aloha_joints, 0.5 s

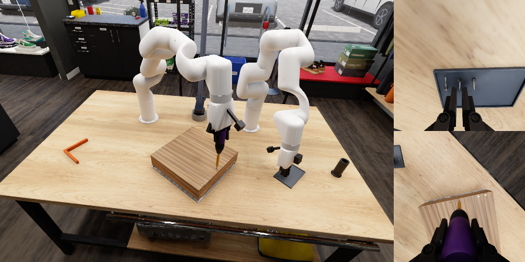R joints 61 32 -26 67 14 74 -6, 529 129 297, 12 11 -99, 68 -73 0, 36. L joints -13 6 -5 149 -14 17 -139, 447 462 43, 12 12 -99, -73 69 0, 8. Camera 1147 87 807, -78 -7 -63, -11 99 3
[-0.233, 0.106, -0.093, 2.597, -0.240, 0.295, -2.426, 0.09, 1.066, 0.555, -0.446, 1.176, 0.244, 1.296, -0.102, 0.40]

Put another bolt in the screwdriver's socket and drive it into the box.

[-0.232, 0.106, -0.093, 2.597, -0.243, 0.296, -2.423, 0.10, 1.068, 0.549, -0.445, 1.208, 0.243, 1.269, -0.106, 0.00]
